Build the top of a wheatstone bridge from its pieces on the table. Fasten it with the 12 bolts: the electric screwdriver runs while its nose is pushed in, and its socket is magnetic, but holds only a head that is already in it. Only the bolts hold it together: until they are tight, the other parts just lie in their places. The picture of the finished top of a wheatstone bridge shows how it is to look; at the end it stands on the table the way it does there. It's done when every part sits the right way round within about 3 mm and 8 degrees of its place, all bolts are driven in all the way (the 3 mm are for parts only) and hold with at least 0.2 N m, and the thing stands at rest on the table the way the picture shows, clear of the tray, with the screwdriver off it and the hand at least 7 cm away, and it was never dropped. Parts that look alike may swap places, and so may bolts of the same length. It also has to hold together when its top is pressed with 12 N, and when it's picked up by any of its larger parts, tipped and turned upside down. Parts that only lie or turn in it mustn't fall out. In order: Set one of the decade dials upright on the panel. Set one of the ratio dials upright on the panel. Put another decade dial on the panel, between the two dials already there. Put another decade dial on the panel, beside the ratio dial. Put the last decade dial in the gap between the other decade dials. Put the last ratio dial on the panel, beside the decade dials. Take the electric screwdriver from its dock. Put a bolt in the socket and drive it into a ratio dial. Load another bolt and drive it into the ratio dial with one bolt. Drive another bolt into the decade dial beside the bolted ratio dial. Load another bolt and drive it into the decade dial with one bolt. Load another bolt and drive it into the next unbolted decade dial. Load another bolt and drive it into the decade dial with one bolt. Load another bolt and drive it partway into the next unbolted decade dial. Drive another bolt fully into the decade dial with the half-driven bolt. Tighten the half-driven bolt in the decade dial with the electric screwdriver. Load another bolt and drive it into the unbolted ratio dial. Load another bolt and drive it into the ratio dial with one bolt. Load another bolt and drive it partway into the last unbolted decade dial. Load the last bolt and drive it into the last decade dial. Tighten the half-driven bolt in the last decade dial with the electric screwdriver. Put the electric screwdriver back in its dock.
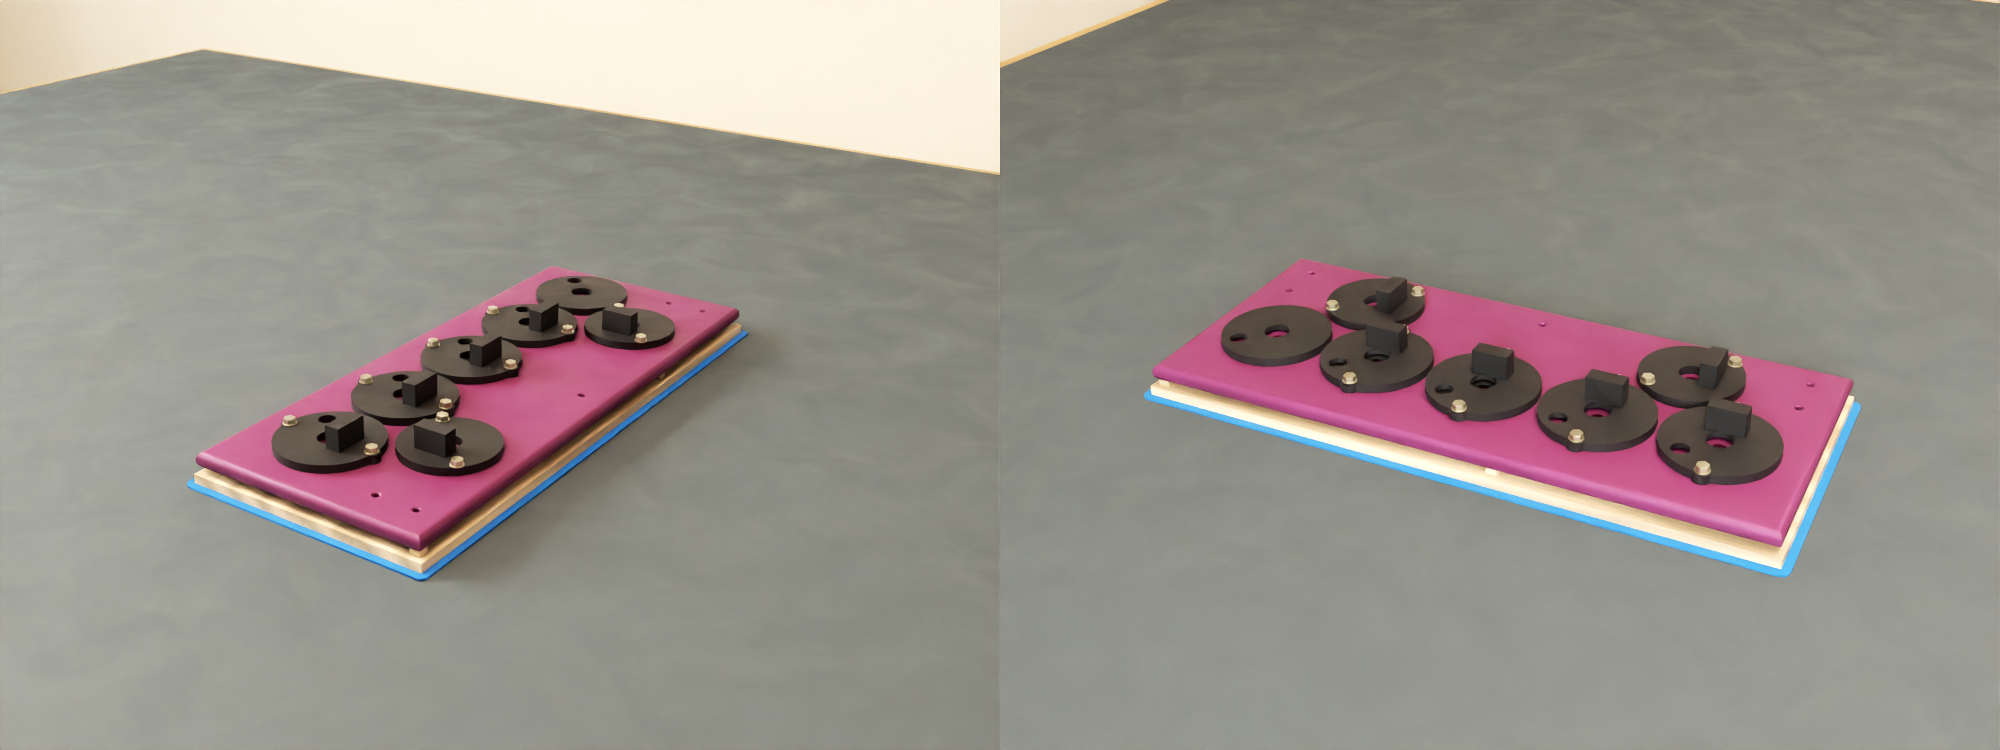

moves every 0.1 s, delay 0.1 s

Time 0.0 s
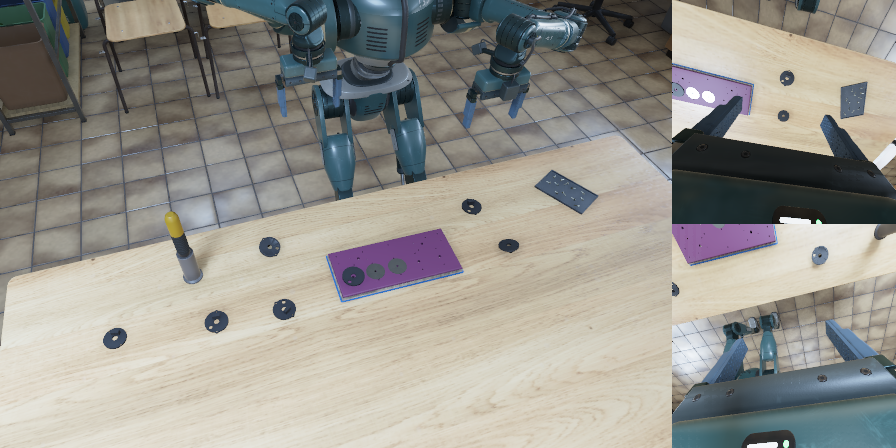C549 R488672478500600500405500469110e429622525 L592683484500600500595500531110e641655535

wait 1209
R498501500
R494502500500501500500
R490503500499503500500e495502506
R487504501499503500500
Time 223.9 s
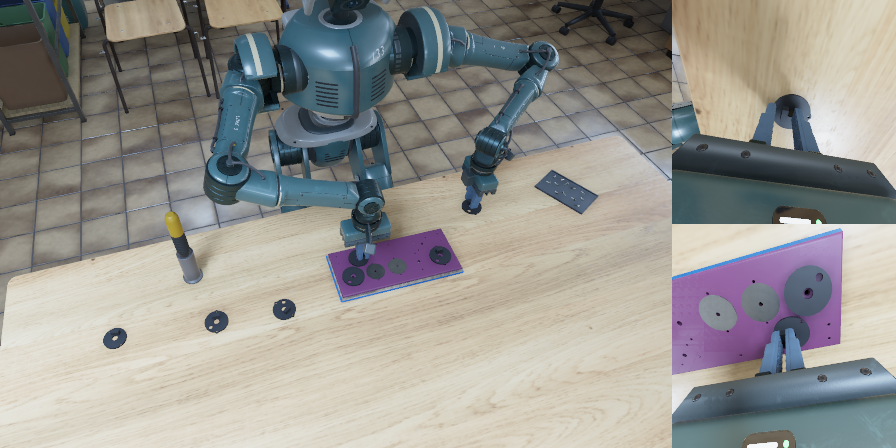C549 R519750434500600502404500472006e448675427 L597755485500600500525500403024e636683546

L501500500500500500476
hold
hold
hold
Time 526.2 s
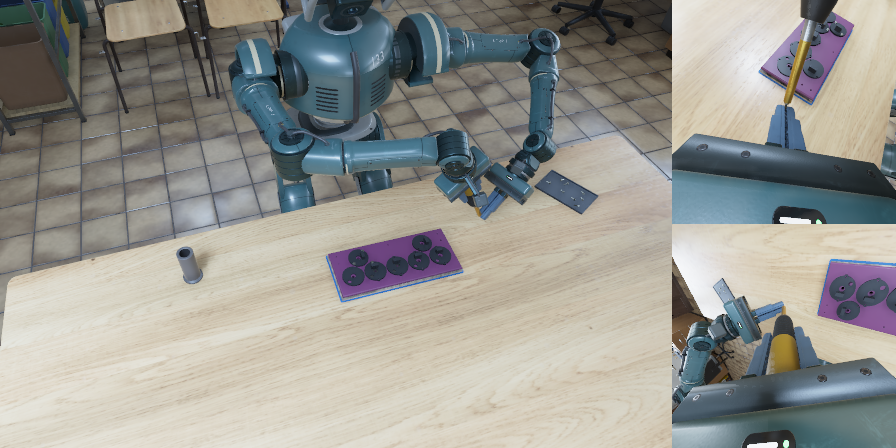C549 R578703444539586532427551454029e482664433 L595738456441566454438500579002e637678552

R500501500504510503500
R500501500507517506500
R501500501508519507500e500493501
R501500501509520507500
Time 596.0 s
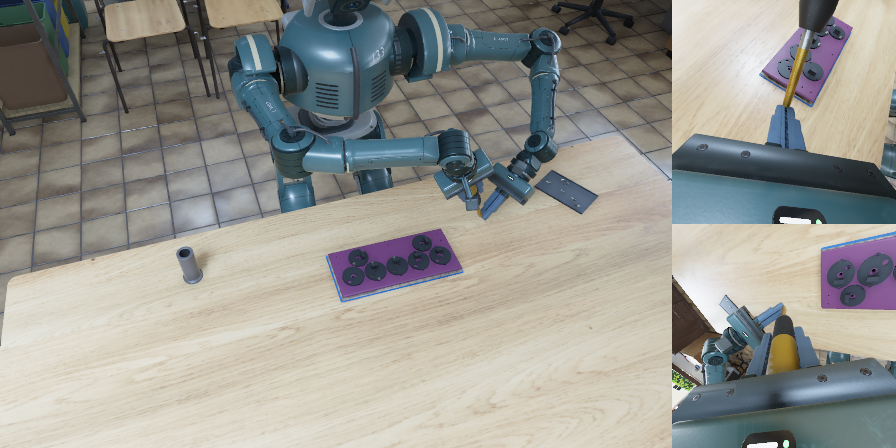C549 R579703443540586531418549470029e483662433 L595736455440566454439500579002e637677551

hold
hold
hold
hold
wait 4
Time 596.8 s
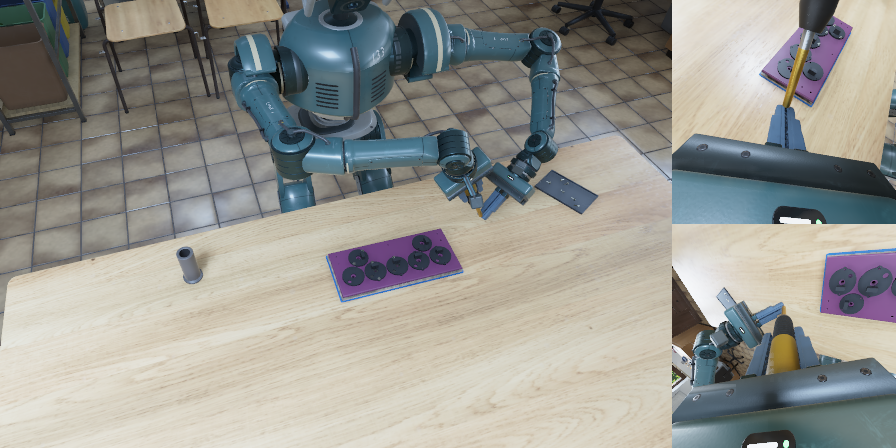C549 R579703444540586531421550464029e482663433 L595736455440566454439500579002e637677551

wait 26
L500500499500500500515
L500500499500500500513
hold
hold
L500499502
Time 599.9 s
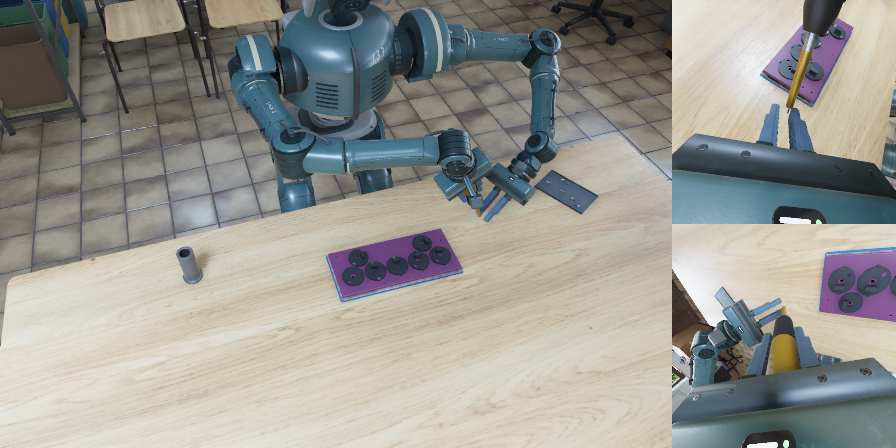C549 R578703444539586532421549464029e483663433 L595736455441566454439500579015e637677551

L504497505
R500498499 L508494508
R498496498500501501500 L508494507
R495493497500503503500 L508497506501499500494
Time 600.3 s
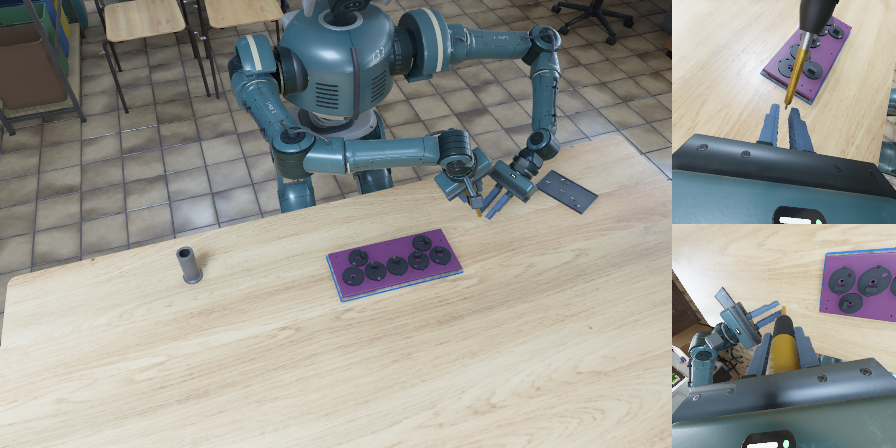C549 R579703444539586531421549464029e483663433 L596735456441566454439500579015e637675553

R489492493499506506500 L514499509505497499500
R482492489498508509500 L524501514509494498500
R476493485497510510500 L533504520514490496500
R472496483497512512500 L539508525518487495500
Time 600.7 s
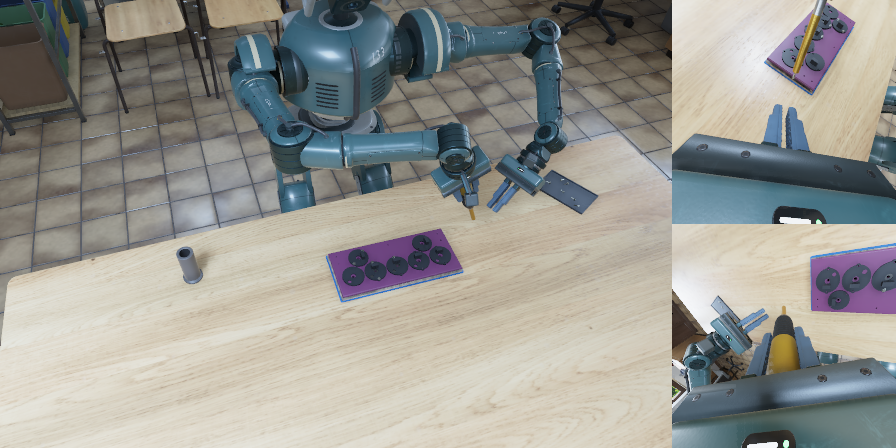C549 R574700441534590527414541470029e481658433 L603734461444570456435495576007e636672556

R469499482496513512500 L544510528520485493500
R469500481495513512500 L547512529521483492500
R469501480495513512500 L547512529520481492500
R470502481495513511500 L547512529519481491500
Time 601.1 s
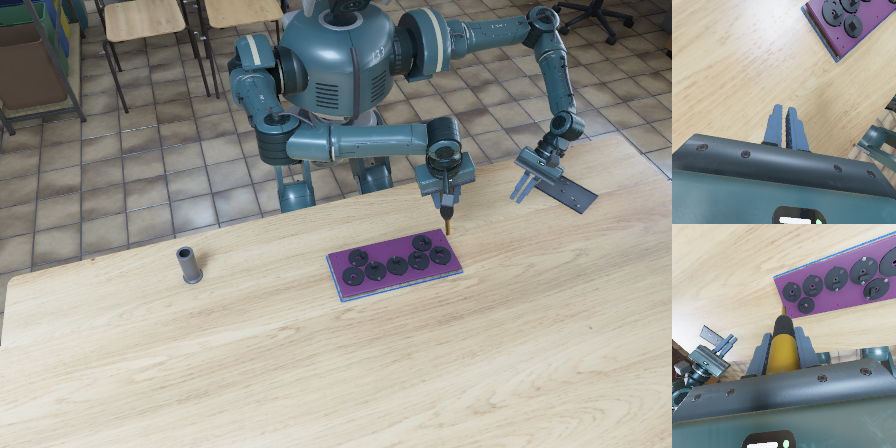C549 R561700433521597516404523486029e475652431 L622738472460586468419483556007e635667561

R470504481495513510500e487488499 L546510529518481489500
R470507483495512510500 L545509529517480488500
R475510486495510508500 L546511529516480488500
R482514490496507506500 L545514528514481489500
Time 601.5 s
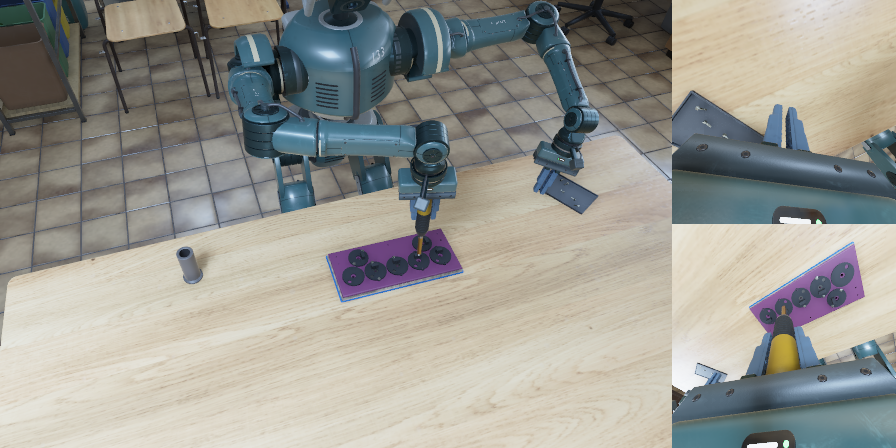C549 R547702425507600506400507504029e469648431 L643743485482597484404486524007e635664562

R489513494498505503500 L541514525510485490500
R495511498 L535512521507489492500
R498505500 L524509515504494495500
R499501500500500501500 L514508509502497498500
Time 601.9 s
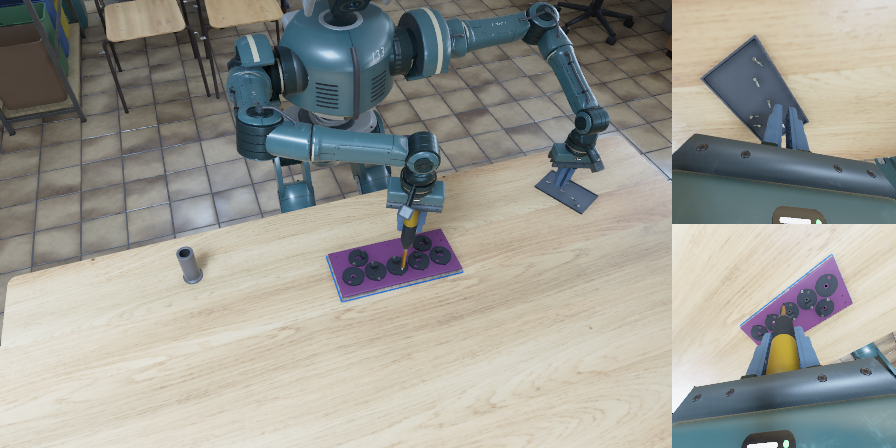C549 R542708422502600501401502512029e467649430 L661749496498600498400498499007e635665562

L506505504
hold
hold
L500499500
hold
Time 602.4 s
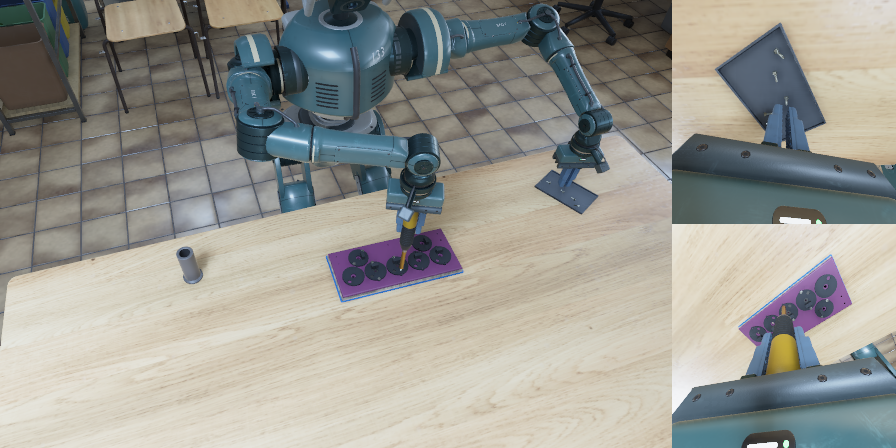C549 R542708422501600501401501512029e467649430 L665751499500600500400500496007e635666561

hold
hold
hold
hold
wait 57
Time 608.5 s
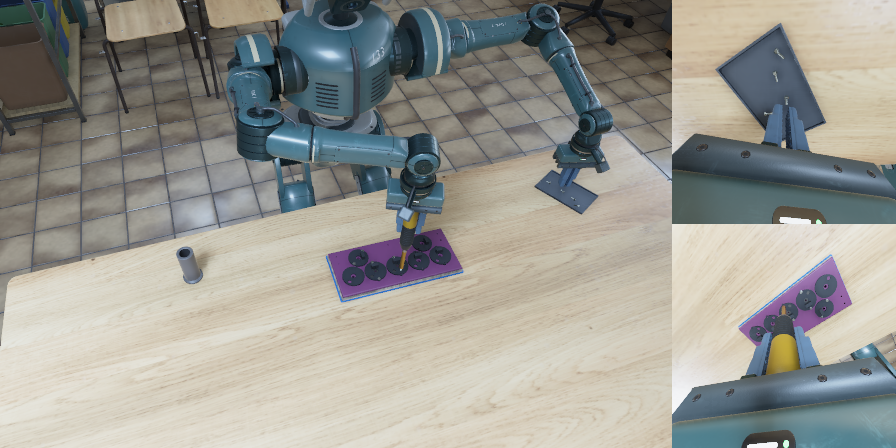C549 R542708422501600501401501512029e467649430 L665751499500600500400500496007e635666561

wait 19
R500500500 L500501500
R501503501 L499504499500501500500
R501506501 L499508499
R501507501 L499510499
R501507501 L499509499
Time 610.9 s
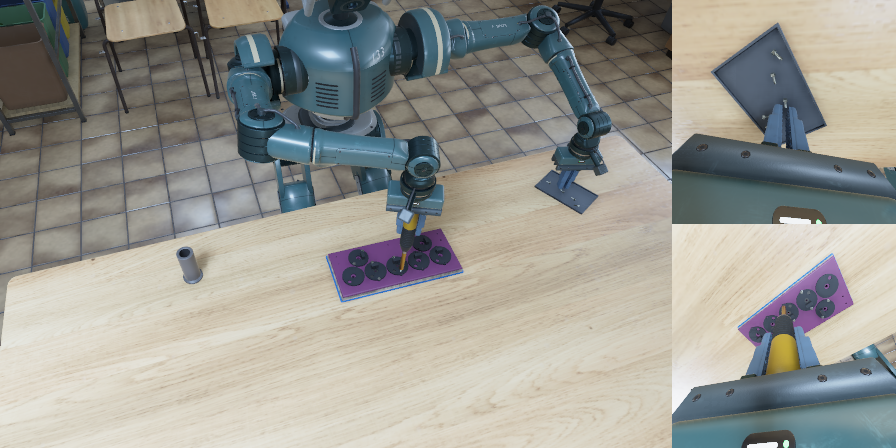C549 R542710422501600501401501512029e467650430 L664753498500600500400500497007e635667561

R500505501 L500507500
R500503500 L500505500
R500502500
R500502500
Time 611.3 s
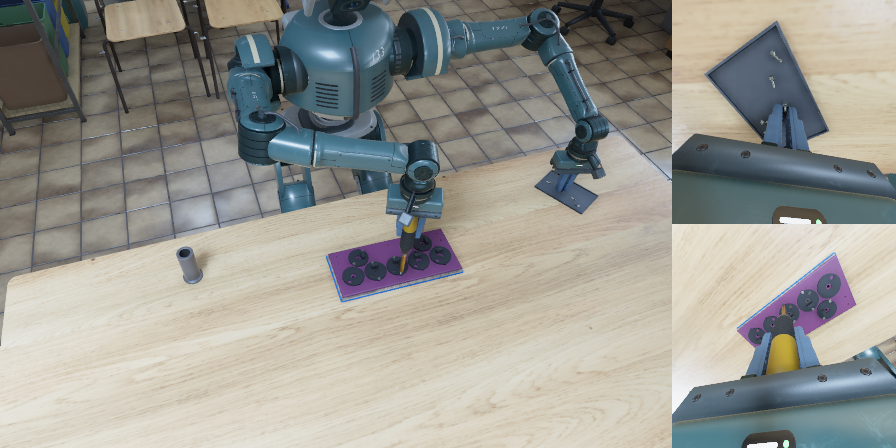C549 R542713422501600501401501512029e468651430 L664756498500600500400500497007e635668560

hold
L500501500500500500493
hold
hold
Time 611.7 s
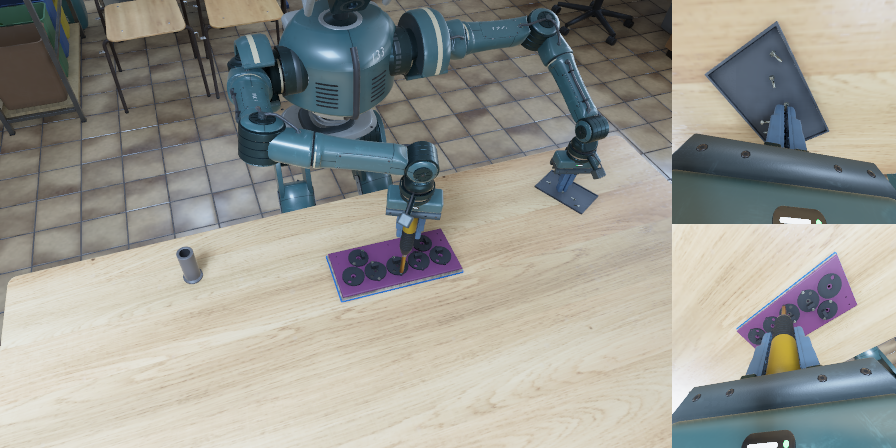C549 R542713422501600501401501512029e468652429 L664756498500600500400500497003e636668560

hold
hold
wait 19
R500500500 L499498499
R500502500 L499494499
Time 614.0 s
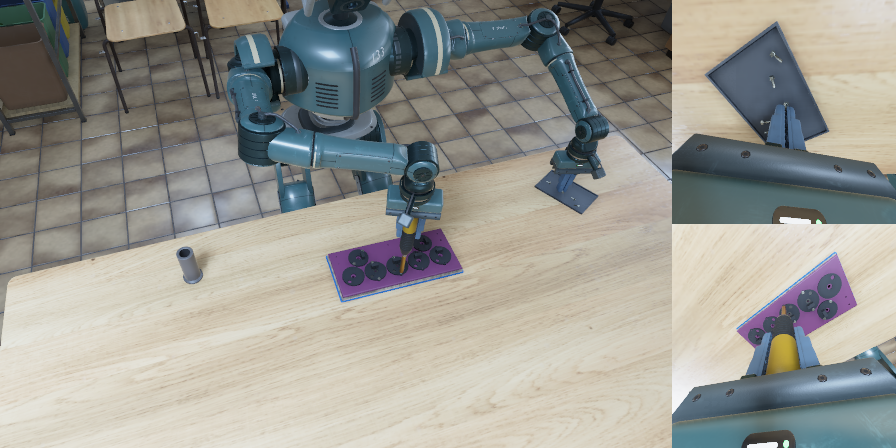C549 R542713422501600501401501512029e468652429 L664756498500600500400500497002e635668560

R500504500 L496490496498502502500
R500505500 L489488492497505503500
R500506499 L480488486495509505500
R500508499 L471491482492512508500
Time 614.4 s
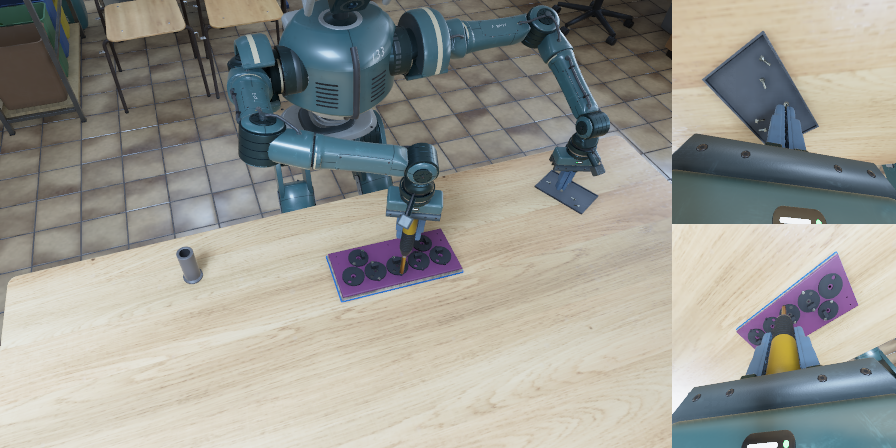C549 R542714422501600501401501512029e468652429 L661751496497600497400497503002e635667561

R500508499 L464494478490514510500
R500507499 L458495474489516510500
R500508499 L456497473488516510500
L457498474487516509500
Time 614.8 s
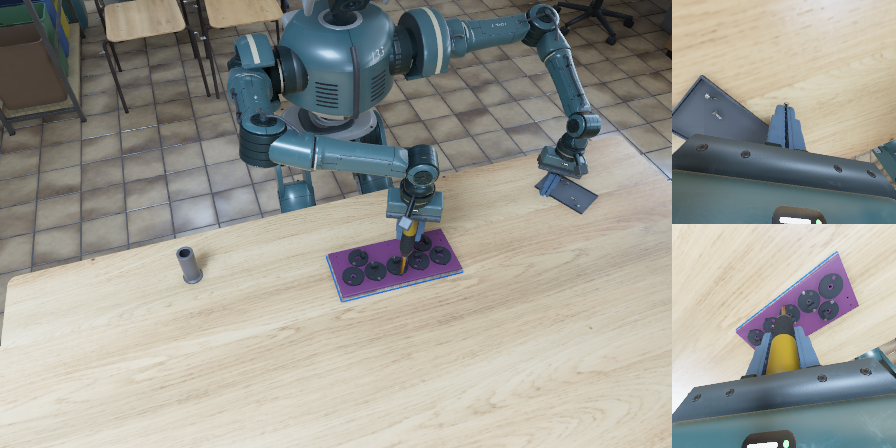C549 R542715422501600502401501512029e468653429 L644748485481597484405485526002e635666561

R500508500 L458497475486516509500
L459496474485515508500
R500509499 L460496473485515508500
L460496473484515507500
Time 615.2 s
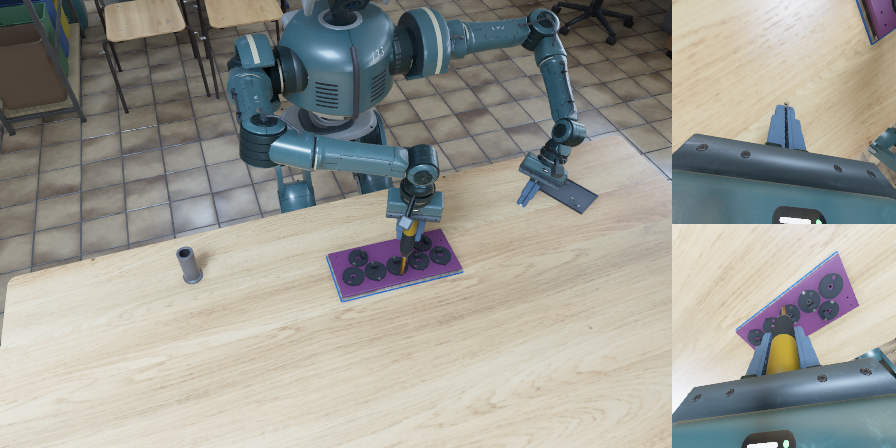C549 R542715422501600501401501512029e468653429 L625747474464588471416482551002e636668559

L459495474483514506500
L457495476483513506500
R500509500 L460495479484511505500
R500510500 L466496481485510504500
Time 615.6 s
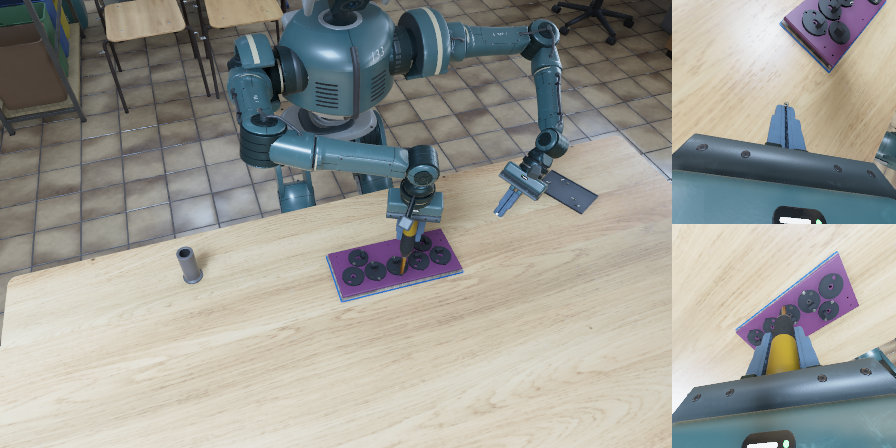C549 R542715422501600502401501512029e468653429 L607745464448575459430491571002e636673556

L475497485489508504500
L484498489493505503500
L493499494496502501500
L498500498
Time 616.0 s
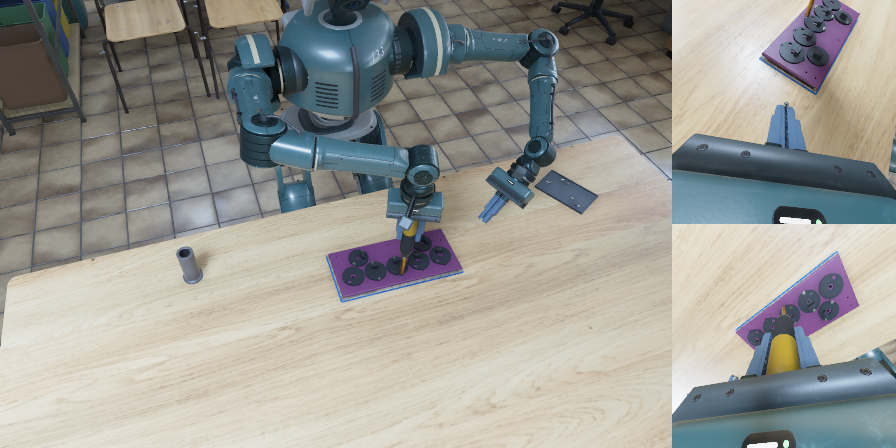C549 R542715422501600501401501512029e468653429 L597743458441566454438499579002e636678552

hold
hold
hold
hold
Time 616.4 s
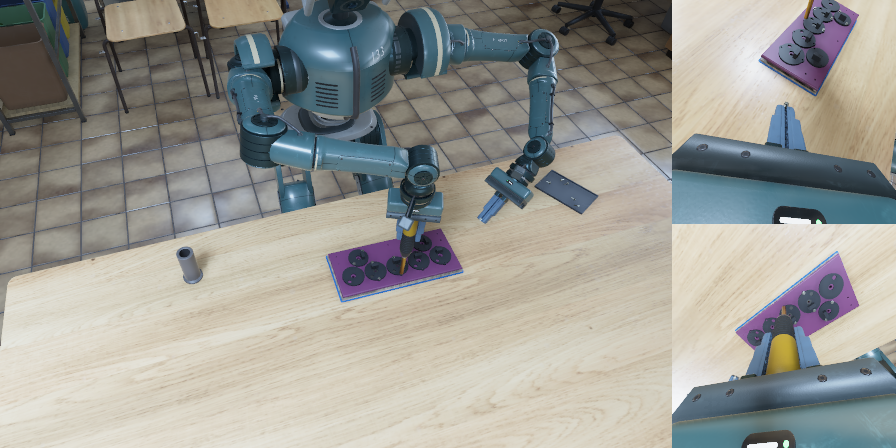C549 R542716422501600501401501512029e468653429 L597743458441566454438500579002e636678552

hold
hold
hold
hold
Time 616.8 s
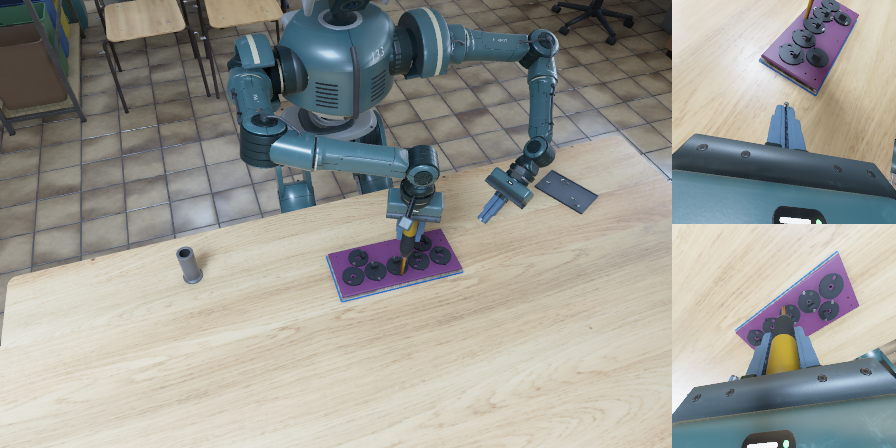C549 R542716422501600501401501512029e468653429 L597743458441566454438500579002e636678552

hold
hold
hold
hold
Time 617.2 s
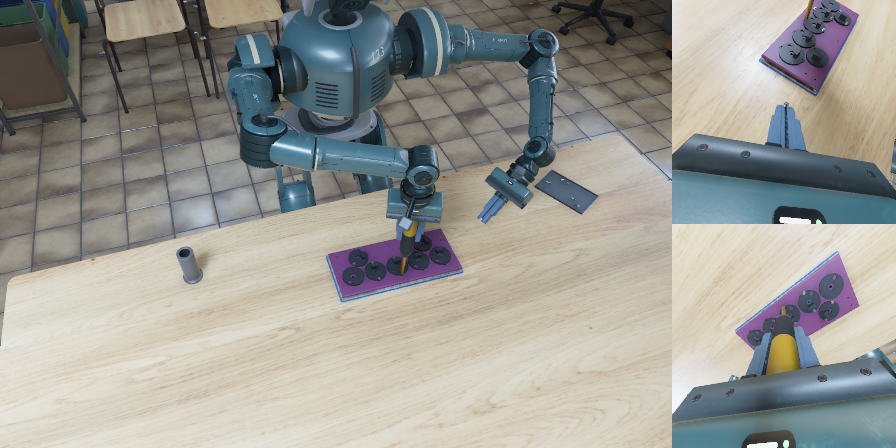C549 R542716422501600501401501512029e468653429 L597743458441566454438500579002e636678552

hold
hold
hold
hold
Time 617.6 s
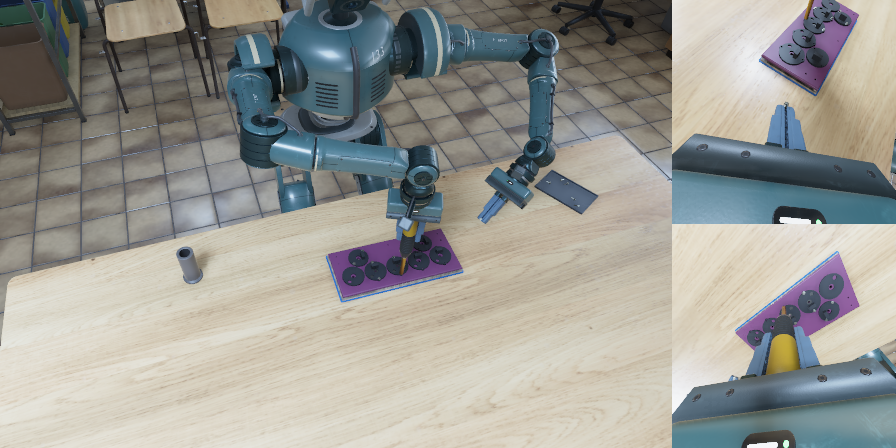C549 R542716422501600501401501512029e468653429 L597743458441566454438500579002e636678552

hold
hold
hold
hold
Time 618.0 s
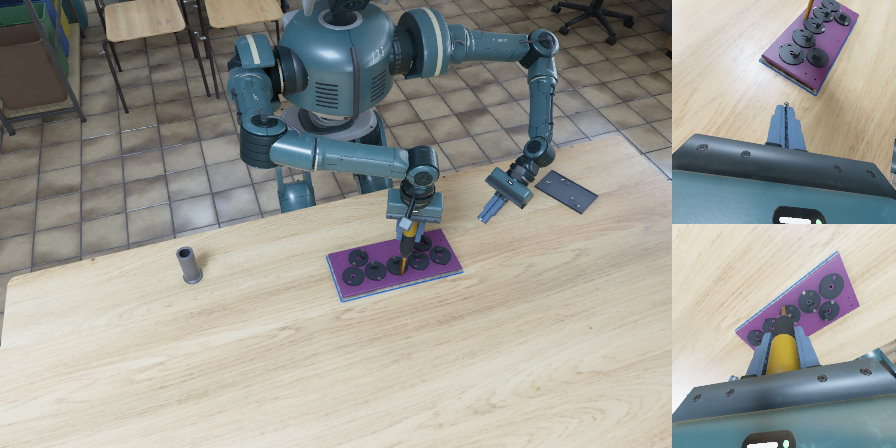C549 R542716422501600501401501512029e468653429 L597743458441566454438500579002e636678552

hold
hold
hold
hold
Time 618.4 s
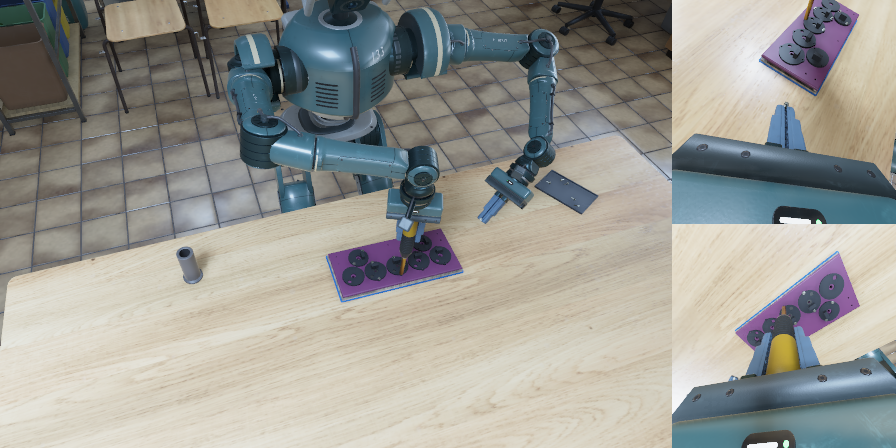C549 R542716422501600501401501512029e468653429 L597743458441566454438500579002e636678552

hold
hold
hold
hold
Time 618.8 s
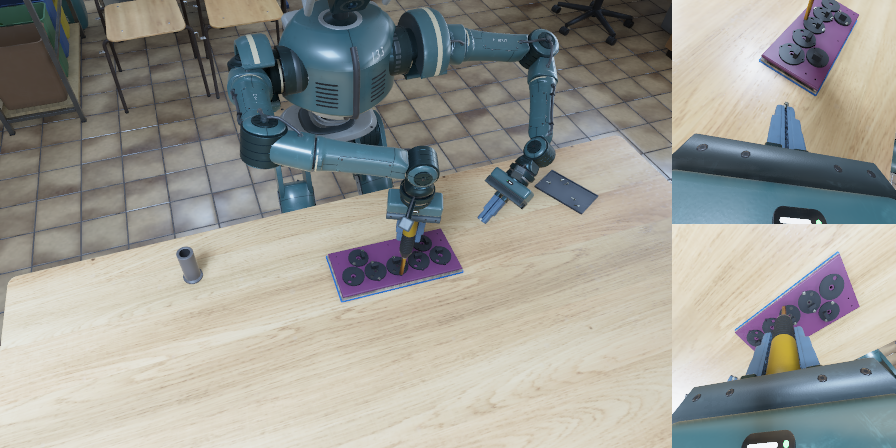C549 R542716422501600501401501511029e468653429 L597743458441566454438500579002e636678552

hold
hold
hold
hold
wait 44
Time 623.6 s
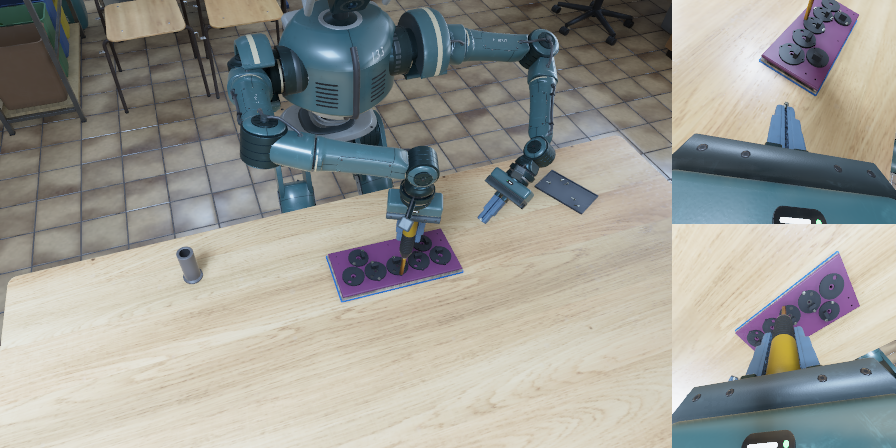C549 R542716422501600501401501512029e468653429 L597743458441566454438500579002e636678552

R500505500
R500503500
R500499499
R499495499
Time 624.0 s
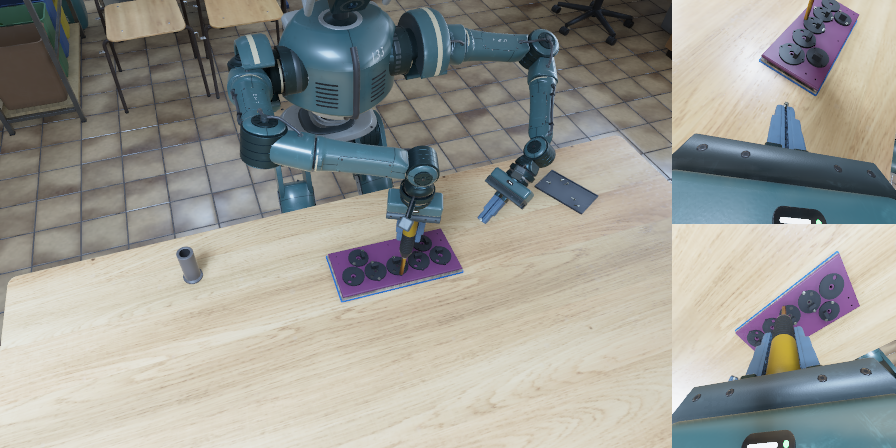C549 R542716422501600501401501512029e468653429 L597743458441566454438500579002e636678552

R501488501
R503480503500500499500
R510477507502500497500
R516481510504500495500
